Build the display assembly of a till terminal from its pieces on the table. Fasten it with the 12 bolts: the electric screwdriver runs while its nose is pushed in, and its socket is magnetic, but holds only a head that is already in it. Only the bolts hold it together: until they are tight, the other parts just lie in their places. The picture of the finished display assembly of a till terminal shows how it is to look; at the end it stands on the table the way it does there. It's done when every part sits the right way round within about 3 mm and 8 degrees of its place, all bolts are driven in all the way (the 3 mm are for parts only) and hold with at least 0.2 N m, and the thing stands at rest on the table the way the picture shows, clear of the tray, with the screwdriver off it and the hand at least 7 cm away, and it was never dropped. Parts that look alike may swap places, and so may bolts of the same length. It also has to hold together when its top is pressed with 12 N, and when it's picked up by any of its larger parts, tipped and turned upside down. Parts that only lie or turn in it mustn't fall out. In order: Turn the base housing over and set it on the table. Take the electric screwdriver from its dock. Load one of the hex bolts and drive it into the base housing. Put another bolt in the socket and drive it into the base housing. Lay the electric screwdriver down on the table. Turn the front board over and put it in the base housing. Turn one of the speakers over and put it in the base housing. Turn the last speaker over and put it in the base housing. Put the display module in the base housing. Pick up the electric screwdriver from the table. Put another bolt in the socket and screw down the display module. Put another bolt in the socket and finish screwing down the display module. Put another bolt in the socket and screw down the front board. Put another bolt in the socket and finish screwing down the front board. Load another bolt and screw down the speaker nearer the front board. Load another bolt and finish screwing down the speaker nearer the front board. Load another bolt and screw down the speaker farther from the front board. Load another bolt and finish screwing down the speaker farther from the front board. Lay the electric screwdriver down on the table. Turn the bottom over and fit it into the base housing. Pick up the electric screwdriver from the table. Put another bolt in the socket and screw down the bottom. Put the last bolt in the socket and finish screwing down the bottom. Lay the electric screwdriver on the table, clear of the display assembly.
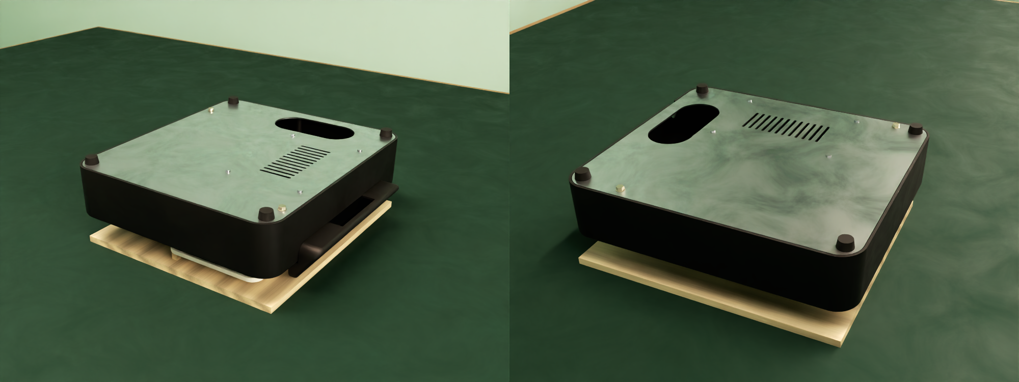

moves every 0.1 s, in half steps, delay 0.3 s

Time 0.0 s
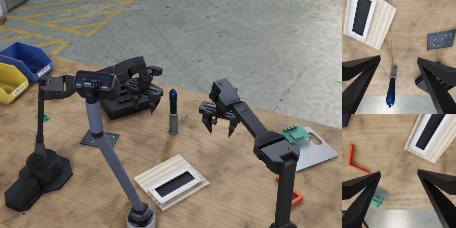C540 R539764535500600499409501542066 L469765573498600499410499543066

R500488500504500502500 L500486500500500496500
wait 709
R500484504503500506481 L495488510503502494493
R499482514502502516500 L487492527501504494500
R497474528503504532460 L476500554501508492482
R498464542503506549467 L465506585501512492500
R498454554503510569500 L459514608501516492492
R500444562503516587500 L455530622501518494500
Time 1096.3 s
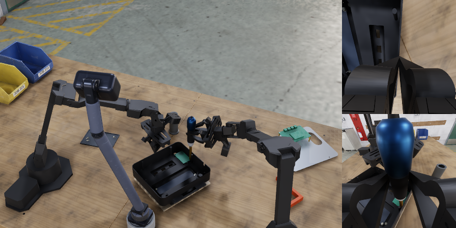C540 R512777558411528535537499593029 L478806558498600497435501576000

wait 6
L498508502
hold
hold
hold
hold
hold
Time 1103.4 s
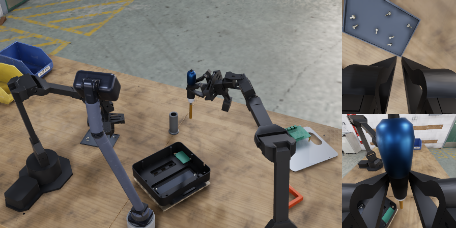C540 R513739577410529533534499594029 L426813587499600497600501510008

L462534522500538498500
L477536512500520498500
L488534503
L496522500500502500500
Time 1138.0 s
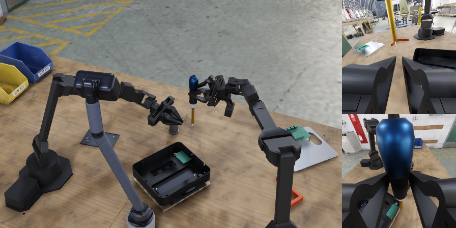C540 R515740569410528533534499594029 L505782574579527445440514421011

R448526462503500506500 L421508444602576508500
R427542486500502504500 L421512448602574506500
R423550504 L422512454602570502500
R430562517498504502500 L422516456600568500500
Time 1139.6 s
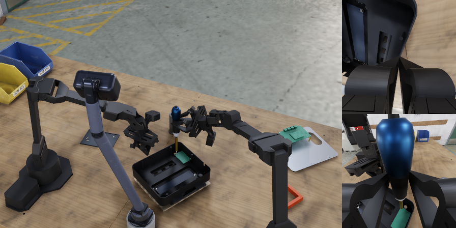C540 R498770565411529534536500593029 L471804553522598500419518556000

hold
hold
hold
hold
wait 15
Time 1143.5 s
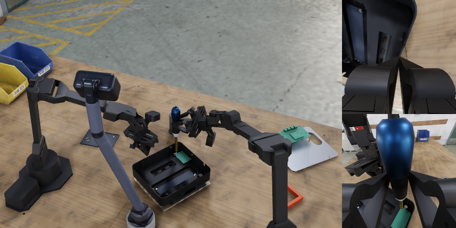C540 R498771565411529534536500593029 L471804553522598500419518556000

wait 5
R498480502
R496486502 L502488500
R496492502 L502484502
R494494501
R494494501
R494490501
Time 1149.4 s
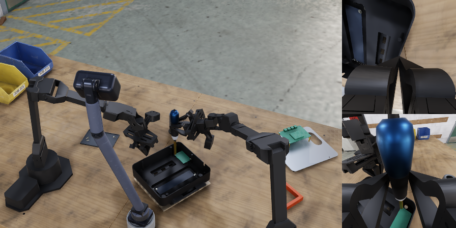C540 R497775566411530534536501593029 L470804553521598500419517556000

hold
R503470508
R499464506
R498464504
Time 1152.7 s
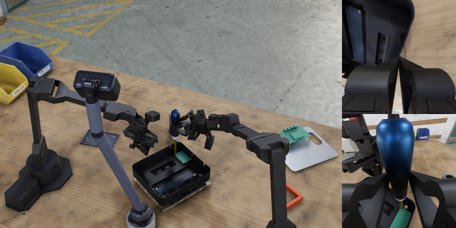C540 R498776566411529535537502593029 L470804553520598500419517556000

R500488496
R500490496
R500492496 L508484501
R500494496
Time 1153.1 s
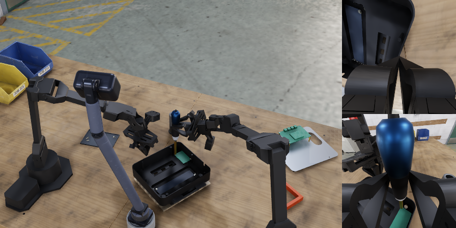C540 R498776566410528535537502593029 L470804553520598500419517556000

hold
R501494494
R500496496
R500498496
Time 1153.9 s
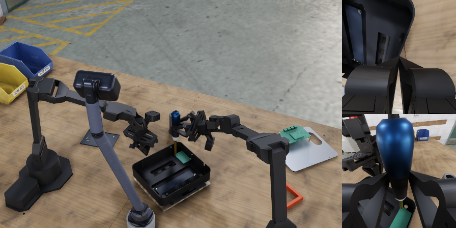C540 R498776566410527535537502593029 L470804553520598500419517556000

R500506498
R500508500502498496500
R498508502
R496510502500498496500
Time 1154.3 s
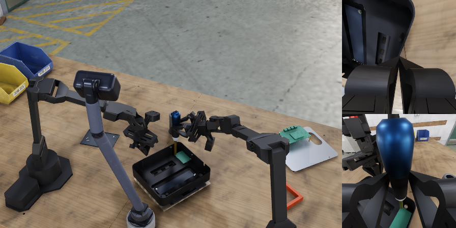C540 R498776566410527535537501593029 L470804553521598500419517556000

R496510504
R496510504500498496500
R496508504501498494500
R496508504501498494500
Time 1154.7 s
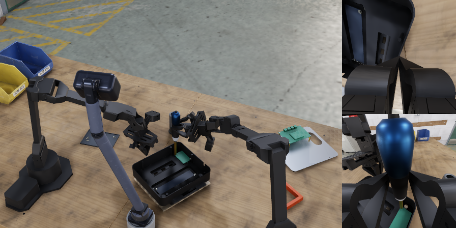C540 R498777566410527535536501593029 L470804553521598500419517556000

R496510504501498494500
R496512504499500494500
R496512504
R496512502
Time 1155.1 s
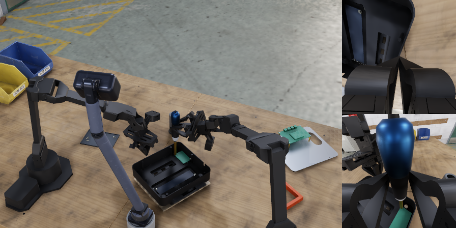C540 R497777566410529534536502593029 L470804553521598500419517556000

R498512502
R498512502500498496500
hold
L508488501
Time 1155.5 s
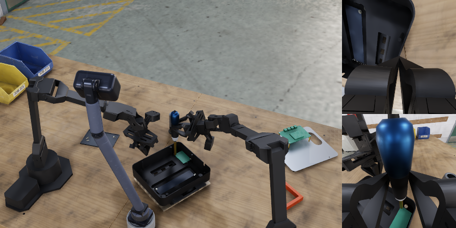C540 R497777566411530534536502593029 L470804553521598500419517556000

R498512500 L508498501
L508506501
R498512500 L506510501
L502512500
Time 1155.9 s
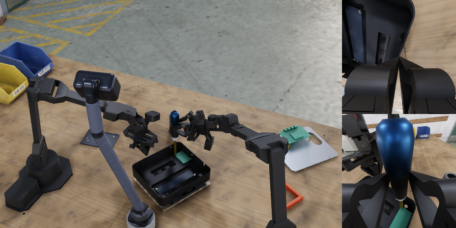C540 R497777566411530534536503593029 L470804553521598500419517556000

L500510500500500500500
L498510500
hold
hold
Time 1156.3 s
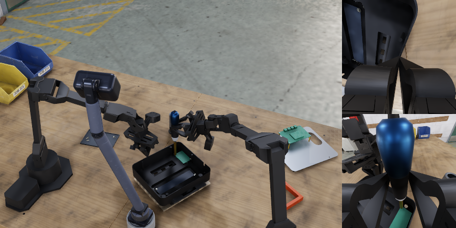C540 R497777566411530534536503593029 L471806553522598500419518557000

hold
hold
hold
hold
hold
hold
hold
hold
hold
hold
hold
hold
hold
L498506500500500502500
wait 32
R498500498504500498500
R499476492510500501500
R499448490516500506500
R497422490521500506500
R495412491521498506500
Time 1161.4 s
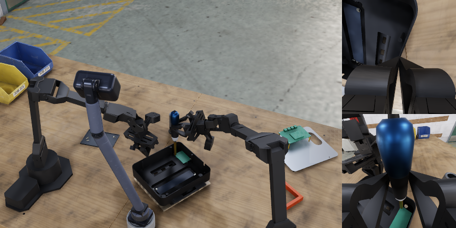C540 R497777566411530534536503593029 L471806553522598501419518557000

R495404493
R495400493517498508500
R497408494510496505500
R499420494504496502500 L500492500500500500500
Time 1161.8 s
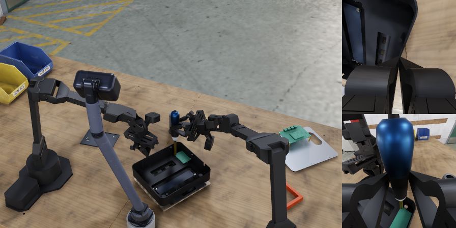C540 R497776566411529535537501593029 L471806553522598501419518557000

R499412494 L506458501501500494500
R504392496 L499440510501502494514
R510368499 L479442526502506496507
R522350504 L455456550504512500509
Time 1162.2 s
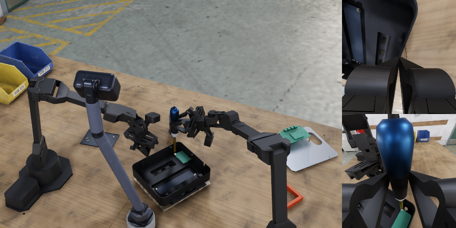C540 R497771565410529533535501594029 L471806553522598501419518557000

R539342512 L428484571506516505500
R550352523 L409508583505518511500
R555376532 L405520587505518511500
R553394536514500503500 L403524587503518508500
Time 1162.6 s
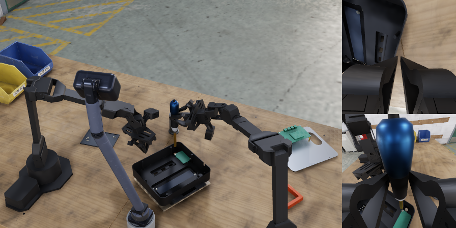C540 R497762566410530532534503594029 L468802556521598501422516560008

R549406535 L403524587503520508500
R543418533 L405522587501520506500
R538424526 L405520587501520508500
R530434519 L403522585499520508500
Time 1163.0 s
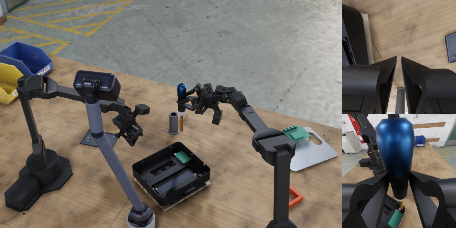C540 R505747571410529533535500594029 L453806569512599501428508569008

R521452512 L401528582497518510500
R511466507 L410532573495516510500
L430534557497512508500
L454538538
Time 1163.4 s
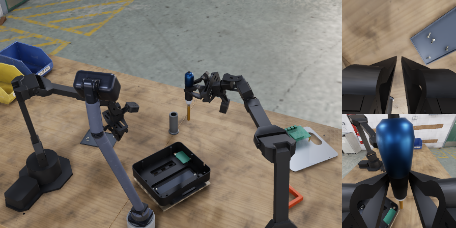C540 R511739576410529533535500594029 L437812584505600500438503579008

L476538520500504502500
L491532511
hold
hold
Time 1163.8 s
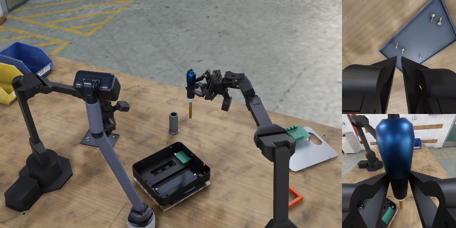C540 R513738577410529533534500594029 L424818594500600497445502583008

L500502502
hold
hold
hold
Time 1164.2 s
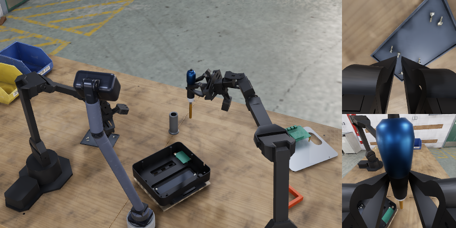C540 R513738577410529533534500594029 L423822595500600497445502584008

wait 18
L500500502
R501464492 L502508500500506498500
R501460488 L502514500500512498500
R501460486 L504518498500512498500
L504516498500510500500
L504514498
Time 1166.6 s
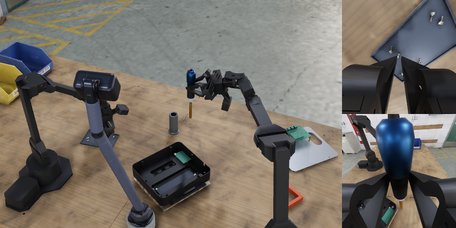C540 R513738577410529533534500594029 L423822595500600497447502585008

L504512498
hold
L502504498
hold
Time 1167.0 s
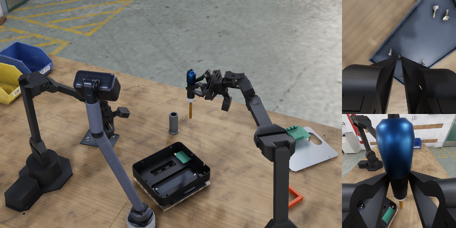C540 R513739577410529533534500594029 L423825595499600497451502587008

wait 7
L502502498500500498492
hold
hold
hold
L498502502500500500500
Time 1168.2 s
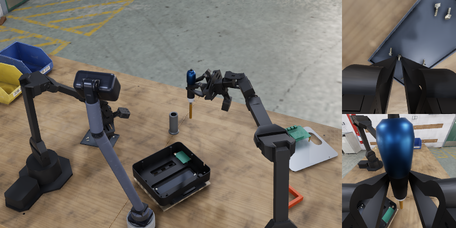C540 R513739577410529533534500594029 L424826594500600497451503587004

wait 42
L502490502500500498500
L510462505502498496500
L522444504499492492500
L542436502489480489500
L567440497478464484500
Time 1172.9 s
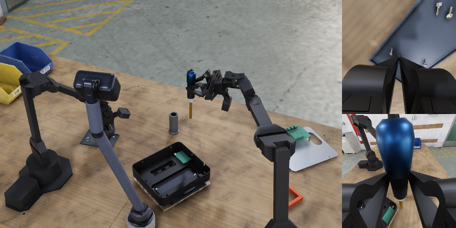C540 R513739577410529533534500594029 L424826594500600497452503587002

L590444489464448478500
L608448485454436475500
L625446481444426474500
L635442478436422473500
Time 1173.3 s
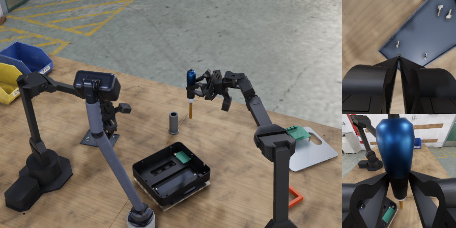C540 R513739577410529533534500594029 L428819593503600491444509583002

L641438478430422475500
L643436478426422476500
L643434478424424478500
L641432480422428480500
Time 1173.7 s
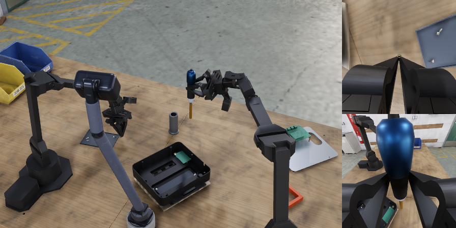C540 R513739577410529533534500594029 L445812589523592468420537548002

L641430480417432481500
L641430482415434481500
L641430482411436483500
L638430484411440483500
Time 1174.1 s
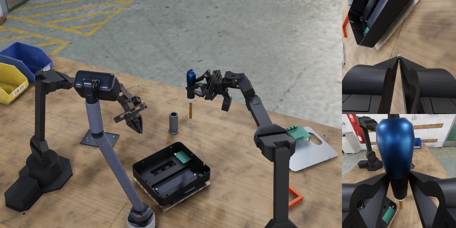C540 R513739577410529533534500594029 L466804585550570449416553490002

L636430488411444483500
L628434491415450483500
L613440493423456484500
L595448498435464485500
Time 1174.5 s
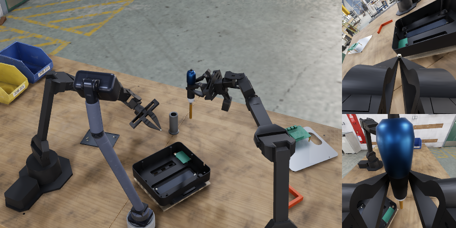C540 R513739577410529533534500594029 L488796581573539444432538437002

L574452500451472487500
L554446500467480489500
L538428498481488488500
L526418497493494489500
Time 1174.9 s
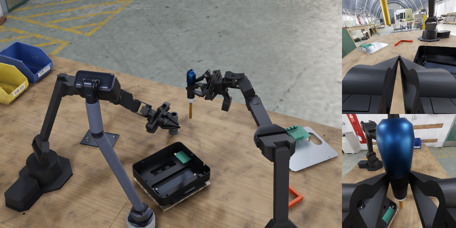C540 R513739577410529533534500594029 L505789579588511454453506412002

L519418496
L512420497
L508428497505500488500
hold
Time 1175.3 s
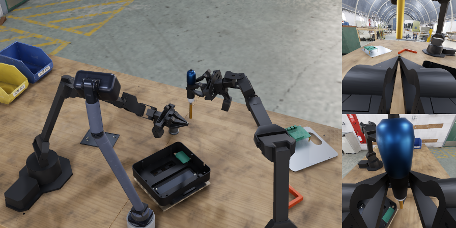C540 R513739577410529533534500594029 L512784578592502460461493408002

hold
hold
hold
hold
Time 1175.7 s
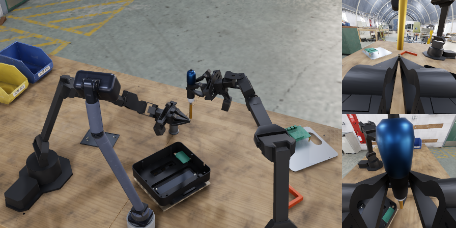C540 R513739577410529533534500594029 L514780578592502461461493408002

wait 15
L502450498
L502448496
L502446496
L503444494
L503440492
L501438492
L503438494
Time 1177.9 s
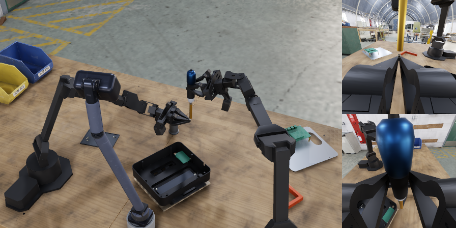C540 R513739577410529533534500594029 L514780578592502461461493408002

L502440496
L504442498
L504438496
L507434495
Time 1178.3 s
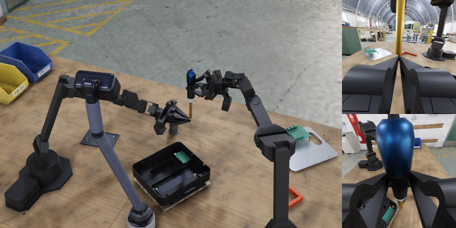C540 R513739577410529533534500594029 L514779577592502461461493408002

L505430494505500490500
L505430494507500493500
L500432496508500497500
L498432498510502499500
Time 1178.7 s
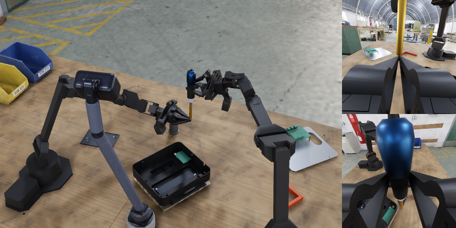C540 R513739577410529533534501594029 L515779577592503461461492408002

L498434498510502499500
L498434500510500497500
hold
hold
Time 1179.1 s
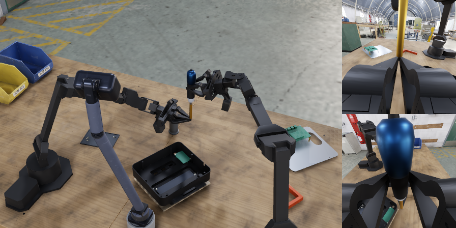C540 R513738577410529533535501594029 L515778577592508461461491408002

hold
hold
hold
hold
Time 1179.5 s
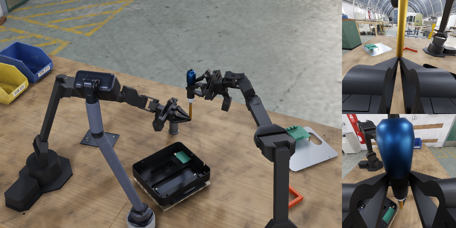C540 R513738577410529533534501594029 L514778577591512461462492408002

hold
hold
hold
hold
hold
hold
hold
hold
hold
hold
hold
hold
L500434500
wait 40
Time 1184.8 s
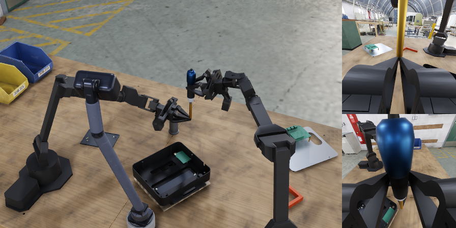C540 R513738577410529533534500594029 L514778577591512461462492408002

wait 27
L500440500503500488515
L500446500503500488509
L500450500
L500454500503500490500
R501460486 L496458500
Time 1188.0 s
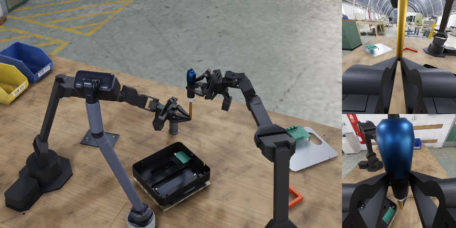C540 R513738577410529533534500594029 L514777577591512461462493408009

R505452474510500505500 L479466504505502492500
R508444461 L465478506504506496500
R511446451 L460492498510518503500
R513446447511502507500 L465502484513534511500
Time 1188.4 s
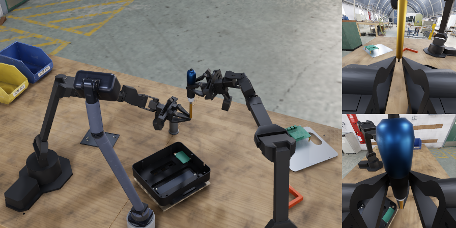C540 R513738577410529533534500594029 L514777577591512461462493408011

R515458449 L468506457522552518500
R515468451 L471508435532568525500
R515472451 L466522418543580537500
R515474449 L461528412553582548500
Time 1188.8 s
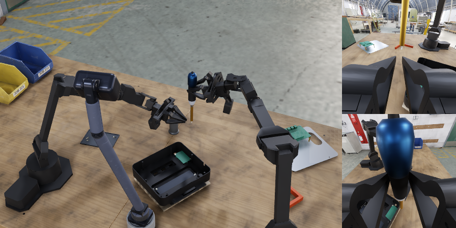C540 R514738572410529533534500594029 L509780576586518451452493413011

R516476445 L457534409565578555500
R516478441510502505500 L455536411577568556489
R516482437 L456534417589554553500
R517486435 L460526423596538548500
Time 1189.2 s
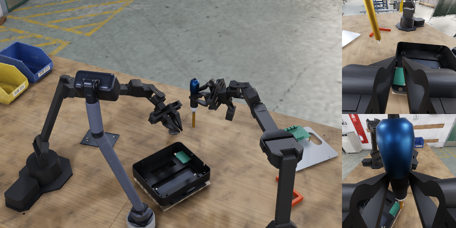C540 R515742566410529533534500594029 L503785564552547429421494438011

R519490436508504505500 L467510432597522534500
R521496434 L474496443590512521500
R521498432 L478490458577506510500
R521502428 L483490472560502504500
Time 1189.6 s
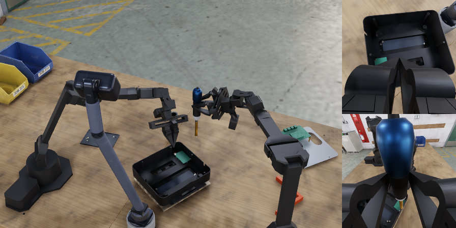C540 R518746557410529533534499594029 L495793550511587452409489459000

R519506428506504505500 L489512487540500502500
R519512430504504504500 L492538497524500502500
R516524441 L498552504
R513538455504504504500 L502560504
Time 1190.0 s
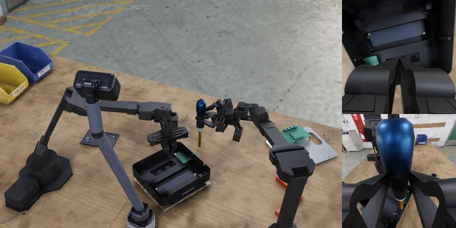C540 R520751547410529534535499594029 L491798541499599490409495460000

R508552477 L502558502
R507558493 L502552500
R506546503 L502540500
R507538509 L502530500
